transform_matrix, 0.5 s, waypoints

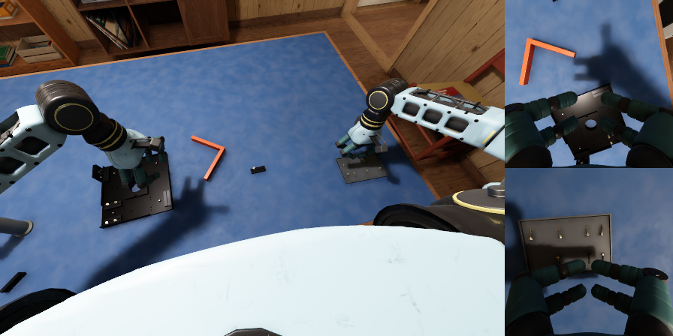R 355 -412 794, -21 2 -98, 9 100 0, 6, tips 19 -11 110, 19 11 109, -19 11 109, -19 -11 109. L 378 175 910, -7 -19 -98, -94 33 0, 26, tips 19 21 109, 19 -21 109, -19 -21 109, -19 21 109. Base. Camera 114 -15 1360, 43 -10 -90, -22 -97 0
right matrix: -0.974 0.093 -0.206 0.355 0.091 0.996 0.022 -0.412 0.207 0.003 -0.978 0.794; gripper: 0.006; thumb: 0.019 -0.011 0.110; index: 0.019 0.011 0.109; middle: -0.019 0.011 0.109; ring: -0.019 -0.011 0.109
left matrix: -0.324 -0.944 -0.068 0.378 -0.924 0.331 -0.193 0.175 0.204 0.000 -0.979 0.910; gripper: 0.026; thumb: 0.019 0.021 0.109; index: 0.019 -0.021 0.109; middle: -0.019 -0.021 0.109; ring: -0.019 0.021 0.109
base: 0.000 0.000 0.000

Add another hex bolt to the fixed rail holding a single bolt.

right matrix: -0.975 0.086 -0.207 0.322 0.083 0.996 0.021 -0.410 0.208 0.003 -0.978 0.765
